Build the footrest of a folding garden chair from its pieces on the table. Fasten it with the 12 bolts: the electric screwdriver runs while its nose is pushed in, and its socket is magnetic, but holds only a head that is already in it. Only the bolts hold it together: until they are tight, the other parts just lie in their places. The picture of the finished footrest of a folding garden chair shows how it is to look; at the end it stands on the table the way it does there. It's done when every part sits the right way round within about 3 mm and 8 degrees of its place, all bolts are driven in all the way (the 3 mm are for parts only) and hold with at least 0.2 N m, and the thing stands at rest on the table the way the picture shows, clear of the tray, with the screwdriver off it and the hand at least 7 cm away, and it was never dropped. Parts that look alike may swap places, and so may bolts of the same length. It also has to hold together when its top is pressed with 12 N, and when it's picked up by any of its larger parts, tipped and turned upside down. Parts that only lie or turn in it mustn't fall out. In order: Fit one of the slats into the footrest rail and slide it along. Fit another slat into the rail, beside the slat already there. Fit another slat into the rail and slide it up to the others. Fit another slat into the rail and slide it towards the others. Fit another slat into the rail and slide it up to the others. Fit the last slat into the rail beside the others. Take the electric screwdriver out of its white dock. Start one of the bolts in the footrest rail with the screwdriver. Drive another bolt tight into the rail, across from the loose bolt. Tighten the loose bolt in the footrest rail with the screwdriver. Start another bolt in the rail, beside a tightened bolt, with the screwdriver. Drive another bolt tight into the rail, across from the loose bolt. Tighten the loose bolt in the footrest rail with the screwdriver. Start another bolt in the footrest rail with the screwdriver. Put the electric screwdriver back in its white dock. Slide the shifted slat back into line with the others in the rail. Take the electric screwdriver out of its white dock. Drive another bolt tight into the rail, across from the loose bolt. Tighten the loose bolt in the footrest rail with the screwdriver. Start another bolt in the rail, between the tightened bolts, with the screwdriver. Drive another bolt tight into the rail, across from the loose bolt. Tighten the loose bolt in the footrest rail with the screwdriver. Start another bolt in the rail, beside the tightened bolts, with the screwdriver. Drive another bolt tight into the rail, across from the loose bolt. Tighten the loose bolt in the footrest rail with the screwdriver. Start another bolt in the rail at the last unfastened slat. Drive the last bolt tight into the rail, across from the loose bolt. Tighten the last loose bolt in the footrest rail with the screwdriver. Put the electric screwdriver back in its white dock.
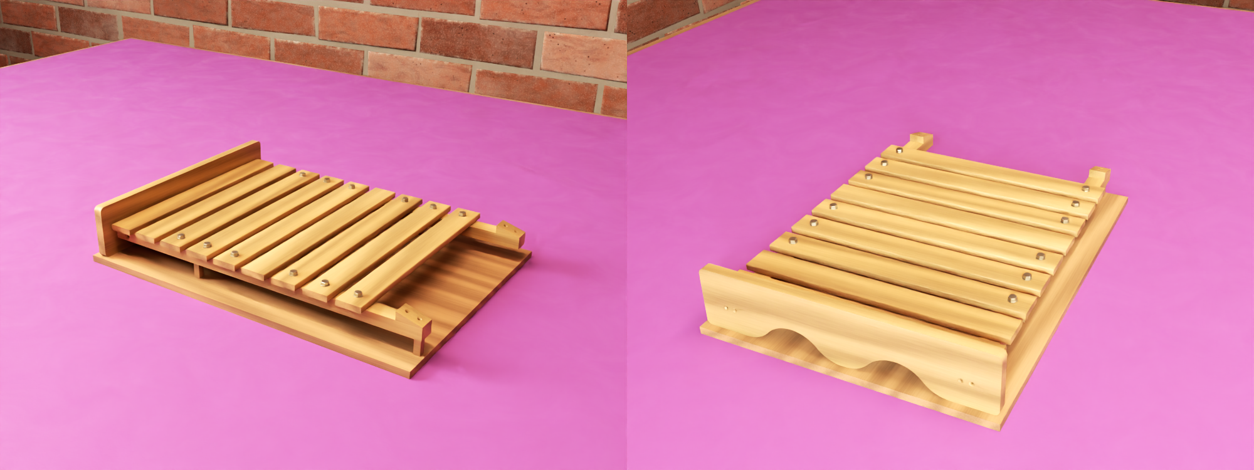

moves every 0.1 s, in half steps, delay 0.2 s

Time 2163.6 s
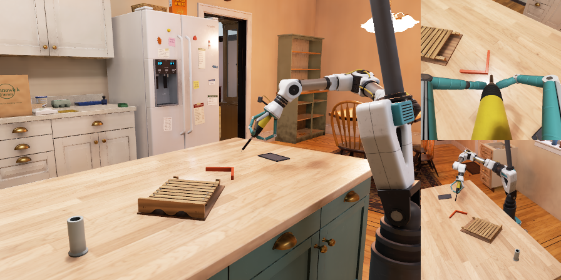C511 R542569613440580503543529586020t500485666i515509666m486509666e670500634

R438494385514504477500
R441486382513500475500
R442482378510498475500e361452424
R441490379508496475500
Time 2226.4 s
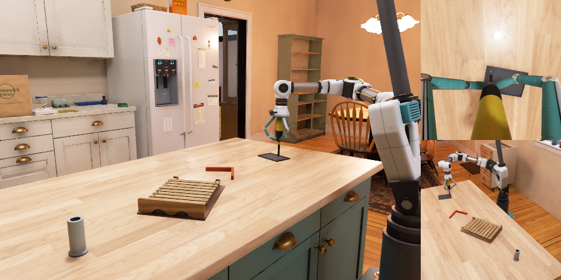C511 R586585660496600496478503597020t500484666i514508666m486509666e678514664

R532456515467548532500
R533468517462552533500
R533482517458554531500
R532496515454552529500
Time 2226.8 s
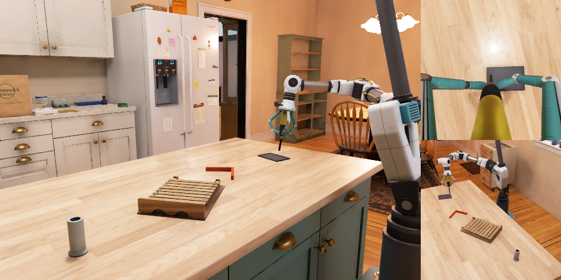C511 R590577662475595482504519598019t500484666i514508666m486509666e697518666

R532506512451552526500e603556490
R530516511449550526500
R529526509444546524500
R529538509442544521500
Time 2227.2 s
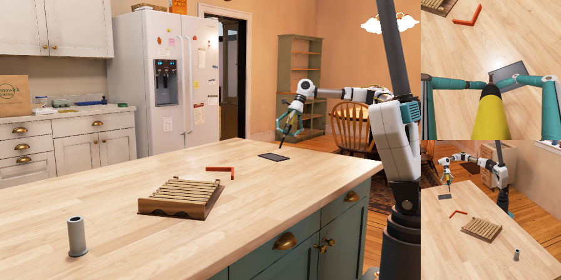C511 R593577663455584470524544587019t500484666i514509666m486509666e710525665

R526550512439540518500
R523560509439538518500
R519568507442532516500
R517572504448528513500
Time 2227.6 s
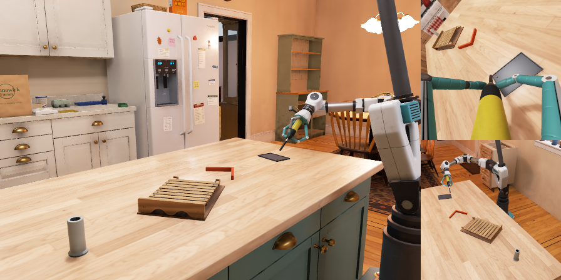C511 R596584664435562457536576554019t500485666i514509666m486509666e727537661

R510562502460520508500e515536490
R507546499473514505500
R503524497487508503500
hold
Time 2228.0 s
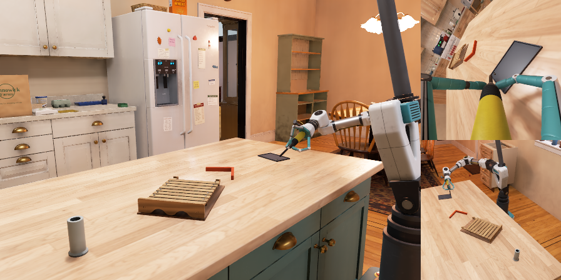C511 R598594665426546452537588529019t500485666i514509666m486509666e731543659

R500500497
hold
hold
hold
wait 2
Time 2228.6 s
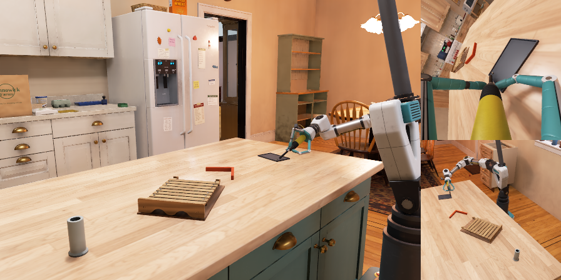C511 R598596665424544452536590524019t500485666i514509666m486509666e732545658

hold
R500496497500500497500
Rm526487480
hold
Rt500517489
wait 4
R500496497503500500500
R500498503505496503500i472486477
R499500508511494506500
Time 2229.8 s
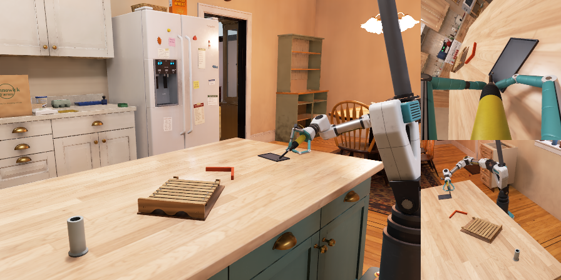C511 R598596665424544452537590524019t500485666i514509666m486509666e731545658

R496502511515492508500
R497500508515492508500
R498500504
hold
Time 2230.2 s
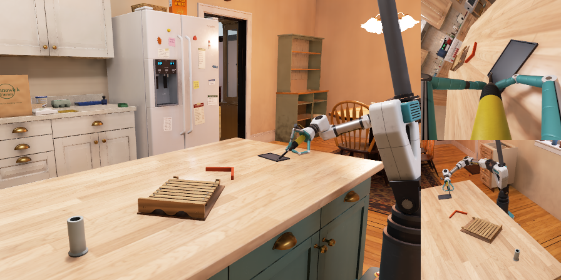C511 R597597666424544452532590530019t500485666i514509666m486509666e730546659

hold
hold
R500494497
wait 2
R500498497
R502502496m526487479
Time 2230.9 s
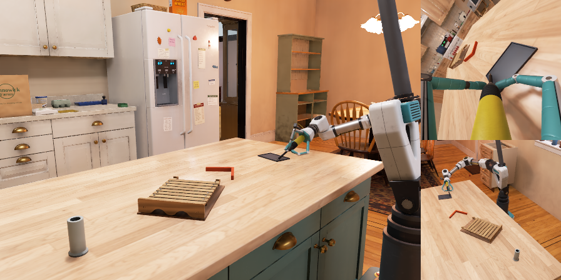C511 R597597667424544451530589533019t500485666i514509666m486509666e730546659

R500504497
R500504497
R500504497
R500496497
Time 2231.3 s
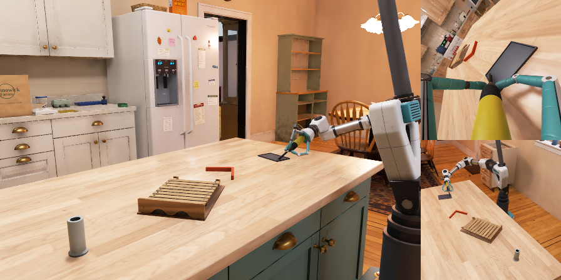C511 R597598667424543451530589533019t500484666i514508666m486509665e730546659

Ri472486478
hold
hold
hold
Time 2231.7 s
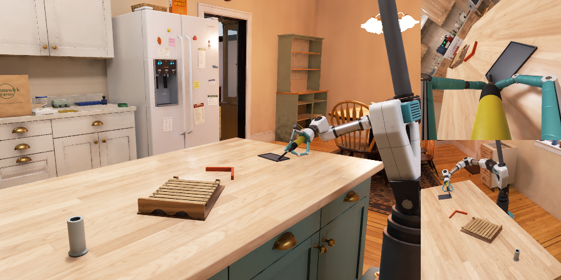C511 R597598667424543451530590533019t500484666i514508666m486508665e730546659

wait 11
R497496497
R495496494
R493496492
R492496491
R489496491
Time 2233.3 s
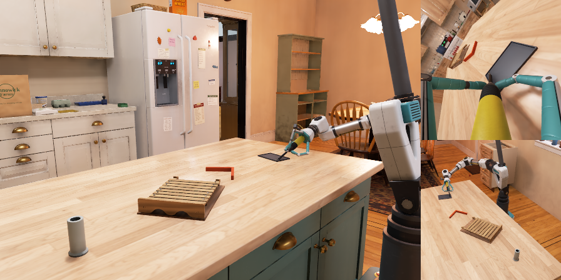C511 R597598667424543451530589533019t500484666i514508666m486509665e730546659

R489496491
R491496492
R493496492i472487478
hold
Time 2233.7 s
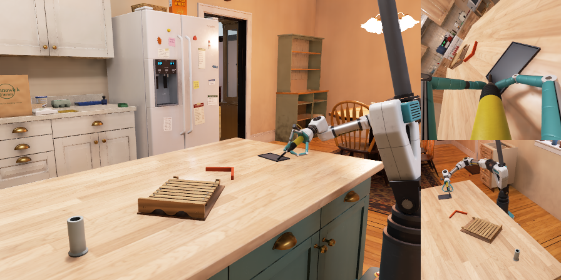C511 R595598666424543451530589533019t500484666i514508666m486509665e729547659

R498496494
hold
R500496497500502497500
R503498500492506491500
